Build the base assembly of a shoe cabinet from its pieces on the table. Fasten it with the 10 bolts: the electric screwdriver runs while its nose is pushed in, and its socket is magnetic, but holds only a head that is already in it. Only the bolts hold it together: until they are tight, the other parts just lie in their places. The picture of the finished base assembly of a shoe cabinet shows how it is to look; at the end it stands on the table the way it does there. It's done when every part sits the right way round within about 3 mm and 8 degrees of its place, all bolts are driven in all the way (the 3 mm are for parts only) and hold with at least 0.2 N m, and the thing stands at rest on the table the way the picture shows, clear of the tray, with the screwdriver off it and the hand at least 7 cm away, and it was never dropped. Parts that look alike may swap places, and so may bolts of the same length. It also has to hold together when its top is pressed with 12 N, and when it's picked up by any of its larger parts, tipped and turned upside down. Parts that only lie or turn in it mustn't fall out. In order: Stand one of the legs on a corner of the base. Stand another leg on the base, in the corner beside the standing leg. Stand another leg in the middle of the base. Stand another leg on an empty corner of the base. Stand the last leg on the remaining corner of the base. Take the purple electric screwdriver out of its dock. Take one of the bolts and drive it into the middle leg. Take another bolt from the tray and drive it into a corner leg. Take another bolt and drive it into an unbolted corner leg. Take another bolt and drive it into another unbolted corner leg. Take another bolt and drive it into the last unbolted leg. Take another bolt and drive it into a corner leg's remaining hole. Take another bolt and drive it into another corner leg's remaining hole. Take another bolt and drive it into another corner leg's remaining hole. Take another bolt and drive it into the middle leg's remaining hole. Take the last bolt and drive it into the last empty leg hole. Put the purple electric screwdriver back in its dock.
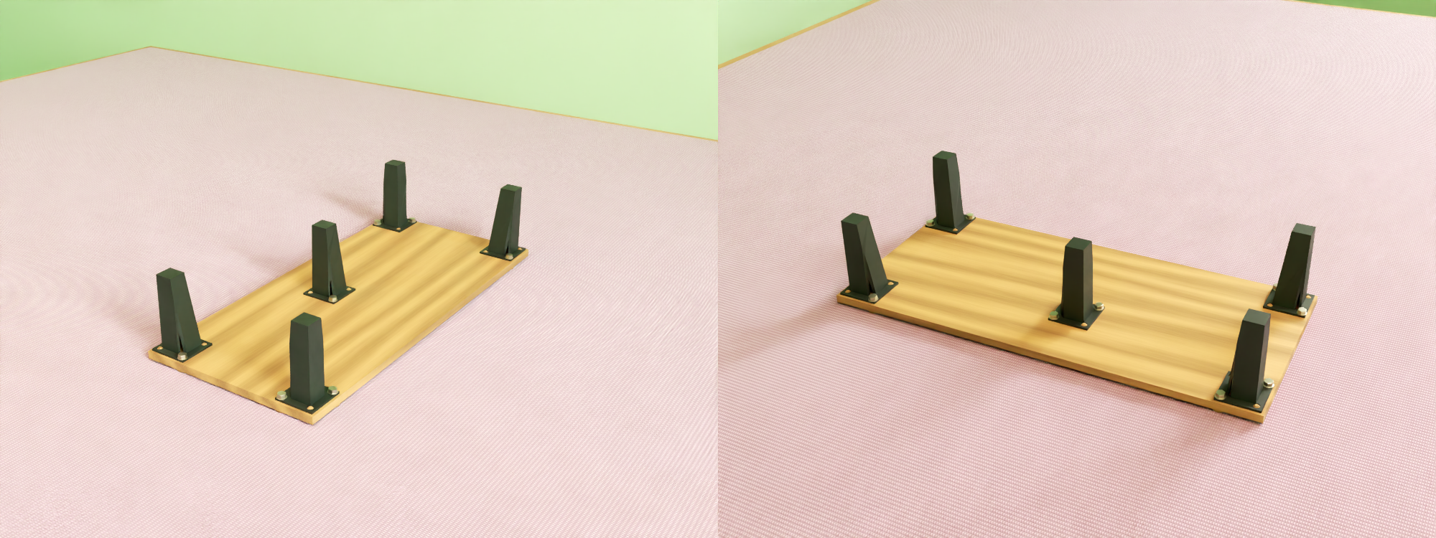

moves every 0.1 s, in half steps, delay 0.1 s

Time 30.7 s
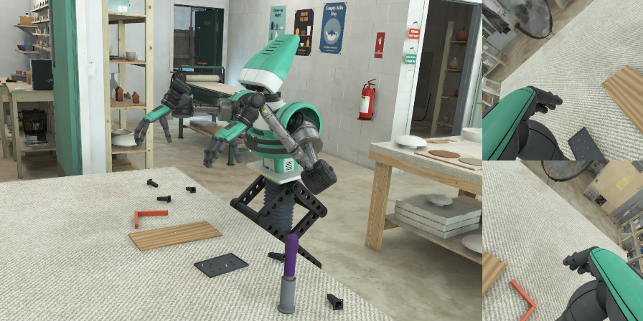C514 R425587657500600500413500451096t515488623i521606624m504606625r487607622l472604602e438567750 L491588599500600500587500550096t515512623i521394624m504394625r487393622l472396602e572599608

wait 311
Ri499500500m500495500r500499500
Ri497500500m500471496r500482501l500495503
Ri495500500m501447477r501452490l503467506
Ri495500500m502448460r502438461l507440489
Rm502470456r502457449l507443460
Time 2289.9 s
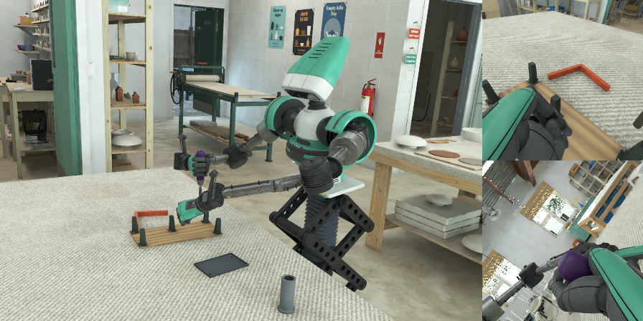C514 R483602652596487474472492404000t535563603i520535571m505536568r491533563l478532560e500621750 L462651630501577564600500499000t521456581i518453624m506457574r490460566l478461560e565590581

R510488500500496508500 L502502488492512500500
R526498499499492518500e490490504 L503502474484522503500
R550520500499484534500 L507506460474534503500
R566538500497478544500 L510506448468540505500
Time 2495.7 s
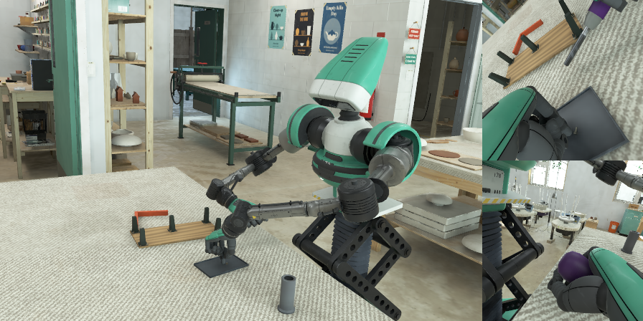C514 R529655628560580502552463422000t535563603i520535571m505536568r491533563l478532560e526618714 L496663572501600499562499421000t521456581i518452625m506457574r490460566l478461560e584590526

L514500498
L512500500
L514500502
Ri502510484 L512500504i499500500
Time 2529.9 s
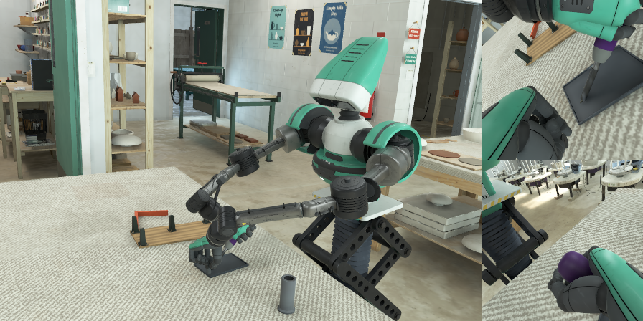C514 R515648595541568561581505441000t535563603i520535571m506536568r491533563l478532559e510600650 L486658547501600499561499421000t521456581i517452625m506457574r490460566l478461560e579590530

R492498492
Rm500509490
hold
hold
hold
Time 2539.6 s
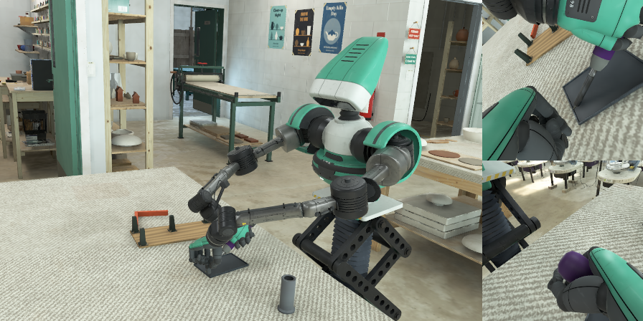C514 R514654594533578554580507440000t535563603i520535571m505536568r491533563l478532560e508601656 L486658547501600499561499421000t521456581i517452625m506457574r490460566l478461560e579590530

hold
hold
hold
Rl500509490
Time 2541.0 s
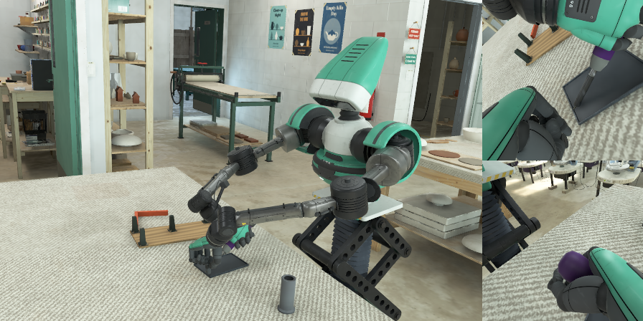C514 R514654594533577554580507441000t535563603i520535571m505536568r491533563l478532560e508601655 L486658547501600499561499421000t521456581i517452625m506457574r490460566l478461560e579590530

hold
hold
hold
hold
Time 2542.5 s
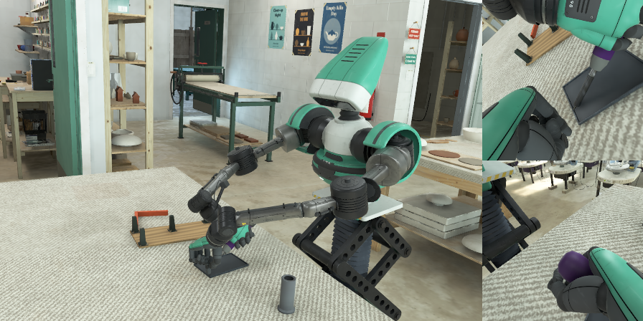C514 R514654594533577554580507441000t536563603i520535571m505536568r491533563l478532560e508601655 L486658547501600499561499421000t521456581i517452625m506457574r490460566l478461560e579590530

hold
hold
Rl500509491
hold
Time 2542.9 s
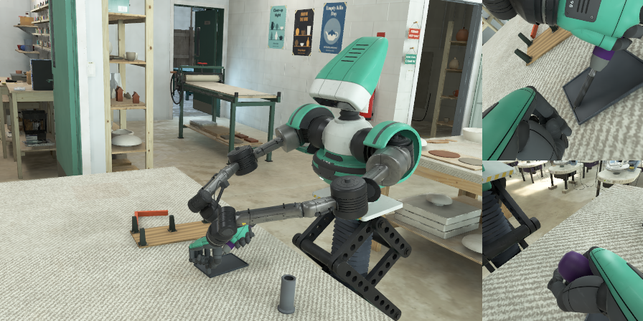C514 R514654594533577554580507441000t536563603i520535571m505536568r490533562l477532559e508601655 L486658547501600499561499421000t521456581i517452625m506457574r490460566l478461560e579590530

Ri501510483
hold
Rl501508491
Rr499512493
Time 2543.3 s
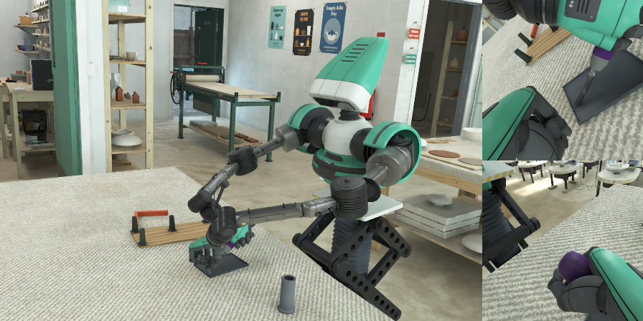C514 R514654594533578554580507440000t535563603i519535571m505536568r490533562l478532560e508601655 L486658547501600499561499421000t521456581i517452625m506457574r490460566l478461560e579590530

hold
hold
Rl500510489
hold
hold
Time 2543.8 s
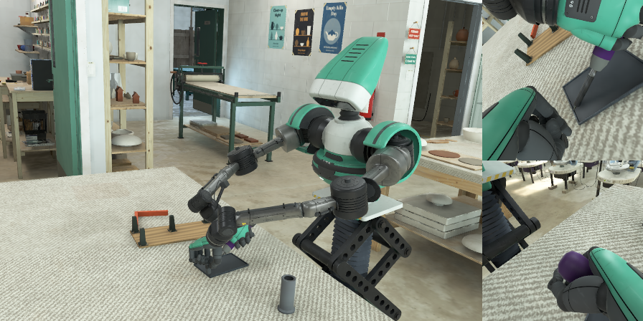C514 R514654594533577554580507441000t535563603i519535571m505536568r491533563l478532559e508601655 L486658547501600499561499421000t521456581i517452625m506457574r490460566l478461560e579590530

hold
Ri502510484r499511492
hold
hold
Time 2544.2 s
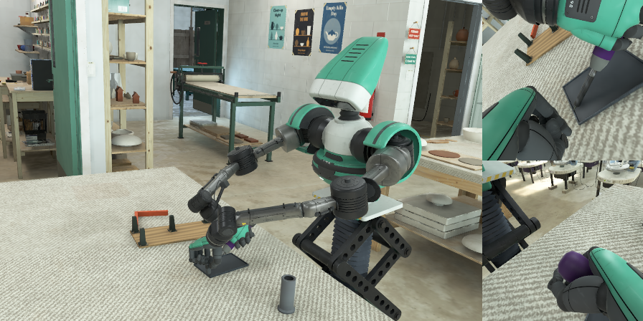C514 R514654594533577554580507441000t535563603i519535571m505536568r491533563l478532559e508601655 L486658547501600499561499421000t521456581i517452625m506457574r490460566l478461560e579590530

hold
hold
hold
hold
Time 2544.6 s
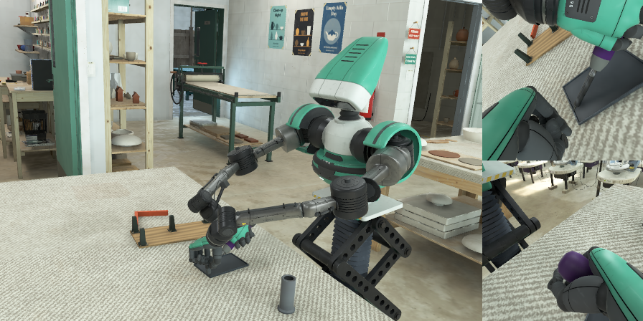C514 R514654594533577554580507441000t535563603i520535571m505536568r491533563l478532559e508601655 L486658547501600499561499421000t521456581i517452625m506457574r490460566l478461560e579590530

hold
hold
hold
Rl500510490
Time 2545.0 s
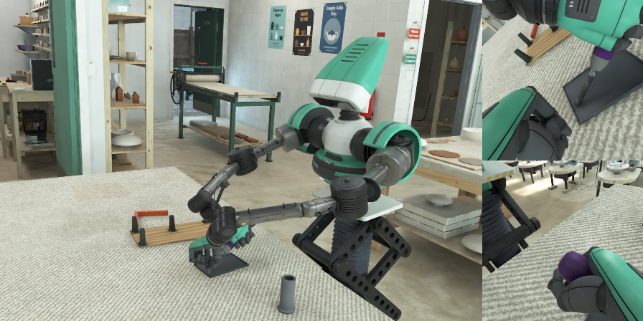C514 R514654594533577554580507441000t535563603i520535571m505536568r491533563l478532559e508601655 L486658547501600499561499421000t521456581i517452625m506457574r490460566l478461560e579590530

hold
hold
hold
hold
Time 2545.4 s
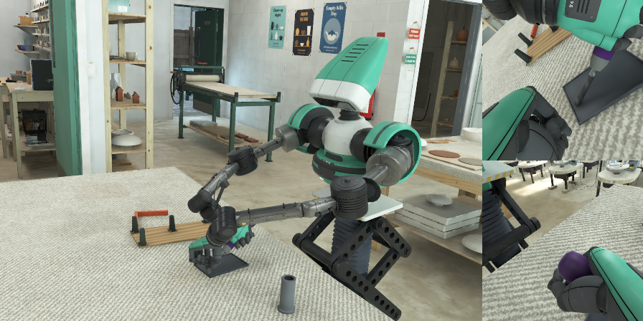C514 R514654594533577554580507441000t535563603i520535571m505536568r491533563l478532559e508601655 L486658547501600499561499421000t521456581i517452625m506457574r490460566l478461560e579590530

Rm501510490
hold
hold
R498500502502498502500i502510483
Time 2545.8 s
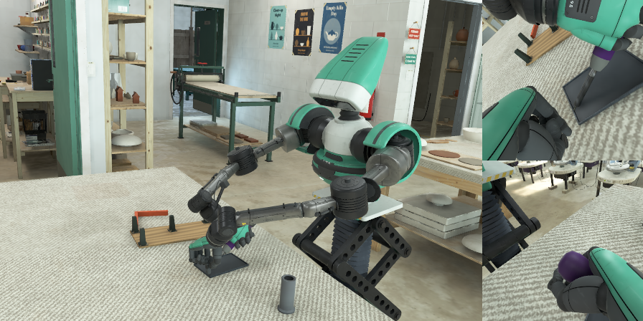C514 R514654594533577554580507441000t535563603i520535571m505537568r491533563l478532559e508601655 L486658547501600499561499421000t521456581i517452625m506457574r490460566l478461560e579590530

R494500504508492512500m501509489
R490500504515486520500
hold
R500498500502498504500
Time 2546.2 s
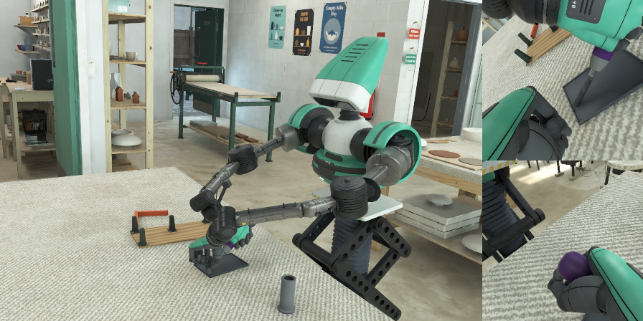C514 R513654595522576561583518447000t535563603i520535571m505536568r491533563l478532559e508599652 L486658547501600499561499421000t521456581i517452625m506457574r490460566l478461560e579590530

R504500496492508490500
R508500492481516481500
R510500492477520477500
R508498492479518477500
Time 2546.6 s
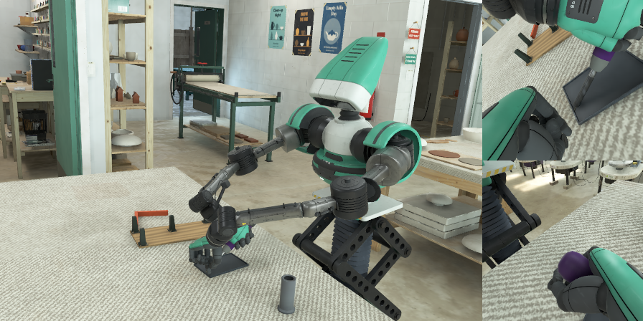C514 R514655594533579552580507440000t535563603i520535571m505536568r491533563l478532560e508601655 L486658547501600499561499421000t521456581i517452625m506457574r490460566l478461560e579590530

R506498494487512484500
R502498498496502496500
R496500502508492510500
R492502506517486517500
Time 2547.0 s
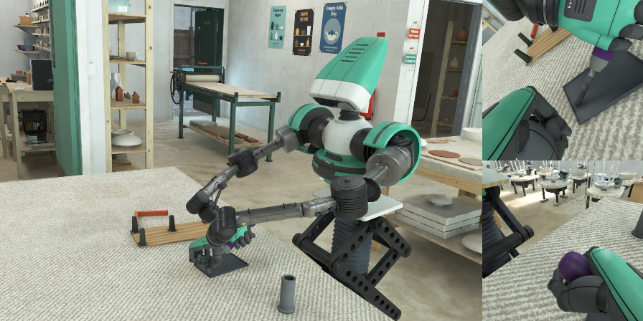C514 R515655593542579545577496436000t535563603i520535571m505536568r491533563l478532560e508604659 L486658547501600499561499421000t521456581i517452625m506457574r490460566l478461560e579590530

R496502508512490514500
R504500508504496508500
R513502518496500506500e487500536
R519502523490500510500
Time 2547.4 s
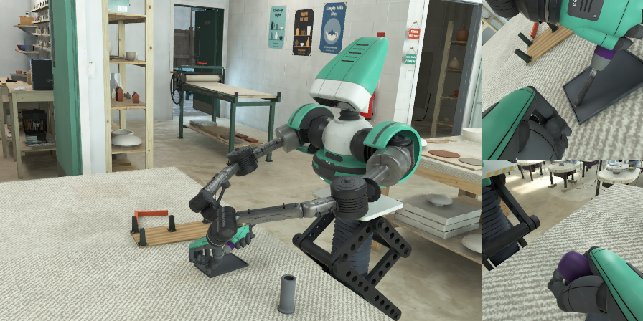C514 R515655595532579552580507441000t535563603i520535571m505536568r491533563l478532560e508602657 L486658547501600499561499421000t521456581i517452625m506457574r490460566l478461560e579590530

R519498523488500510500
R517496517488500508500
R510498508
R504498502496500502500
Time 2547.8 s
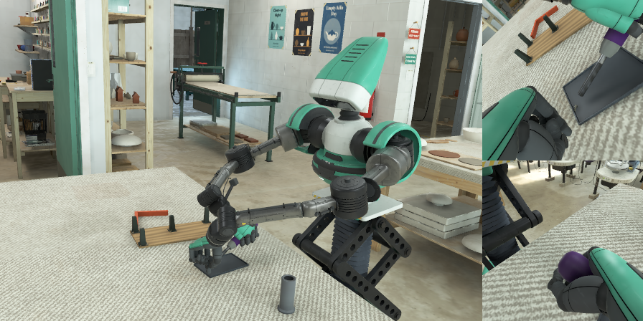C514 R518656599526585546580508440000t535563603i520535571m505536568r491533563l478532560e505602667 L486658547501600499561499421000t521456581i517452625m506457574r490460566l478461560e579590530

hold
Rm501509488
R500498500
hold
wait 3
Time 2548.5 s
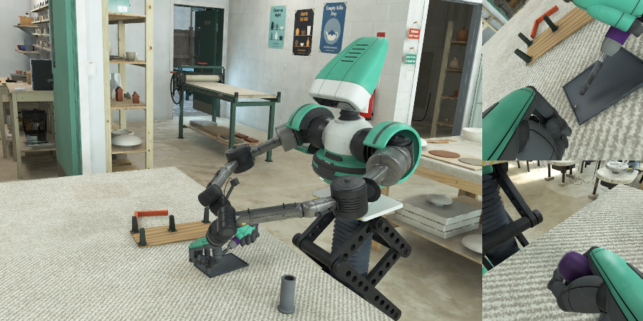C514 R518656599526585546580508440000t535563603i520535571m505536568r491533563l478532559e505603668 L486658547501600499561499421000t521456581i517452625m506457574r490460566l478461560e579590530

hold
hold
hold
hold
hold
hold
Rm501509489
hold
hold
Rl499510490
hold
hold
hold
hold
Ri502510484
hold
Rl500510489
hold
Rr498511493
hold
hold
hold
hold
hold
Rm502509489
hold
hold
hold
Rr499511492
Rm501509489
hold
hold
hold
hold
hold
hold
Rl500511489
hold
hold
hold
Rr499512493
hold
hold
hold
hold
hold
hold
Rr499511492
hold
Rl500510490
hold
hold
hold
hold
hold
hold
Ri501510483
hold
hold
hold
hold
hold
hold
hold
hold
Rl499510489
hold
Ri502510484
Rr498511492
hold
hold
hold
hold
hold
hold
Rl500510489
hold
hold
Rr499512493
hold
hold
hold
hold
hold
hold
Rr499511492
hold
hold
hold
hold
hold
hold
hold
Rl501511490
hold
hold
hold
hold
Rl499510489
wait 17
Rm500509489
hold
Ri502510483
Rm501509489
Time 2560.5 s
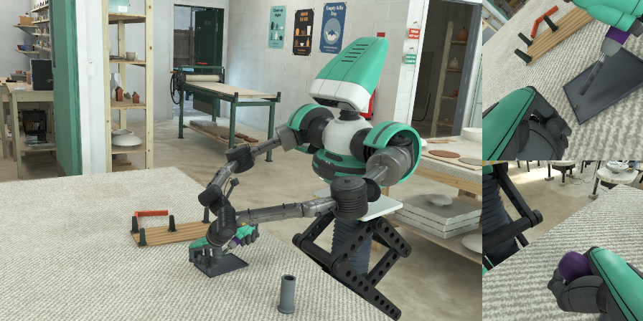C514 R518656599526585546580508440000t535563603i520535571m506536568r490533563l478532560e505603668 L486658547501600499561499421000t521456581i517452625m506457574r490460566l478461560e579590530

hold
hold
hold
hold
hold
Rm502509489
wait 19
Rr498511493
hold
hold
hold
Ri502510484
hold
hold
hold
hold
hold
Rr499511492
R502496506498502500500
R505494516494506496500m501509490
R509496532490512490500
R514498550485516484500
R516498560481518483500 L498498508
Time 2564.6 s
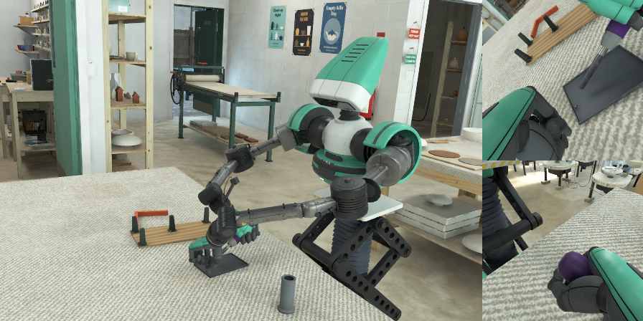C514 R520655602531585542577503437000t535563603i520535571m505536568r491533563l478532560e505604674 L486658547501600499561499421000t521456581i517452625m506457574r490460566l478461560e579590530

R516496562479518481500m501509489 L495498518
R516494562479520481500e517502597 L487498536
R516496560479520481500 L480500553
R518496559479520483500 L480504551
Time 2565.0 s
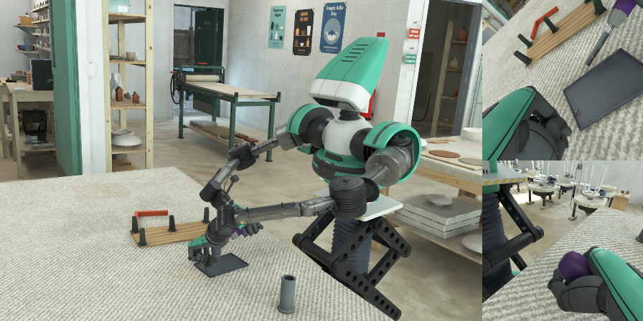C514 R524655614546585525567484428000t535563603i520535571m505536568r491533563l478532560e508606695 L484658550501600499562499421000t521456581i517452625m506457574r490460566l478461560e577590531

R520496561479518485500 L487512536500500502500
R516494552484516489500 L497516518
R511496536488512492500 L502514508
R507498518492506494500 L506510500
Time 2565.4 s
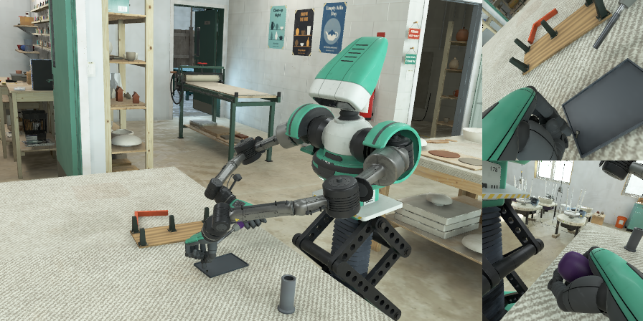C514 R528654626558581505554466423000t535563603i520535571m505536568r491533563l478532559e515604715 L481660559500600499561499421000t521456581i517452625m506457574r490460566l478461560e575592534

R502498506 L510508500
Rl499510490 L510506502
Rr499512493 L508504502
L506496502
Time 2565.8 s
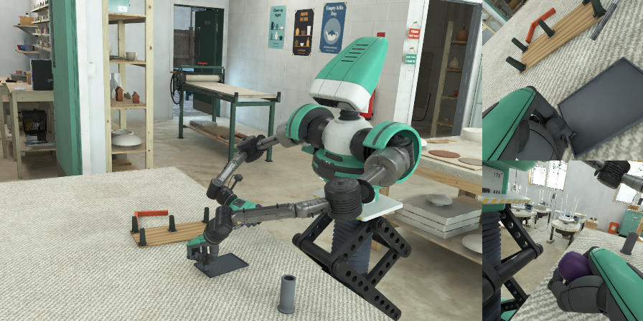C514 R528654627560580502552463423000t535563603i520535571m505536568r491533563l478532560e516604716 L483662559500600499561499421000t521456581i517452625m506457574r490460566l478461560e576592533

L506502500e502492494
hold
R500498500500500502500r499511492 L502502500
Rl500510489 L500488500
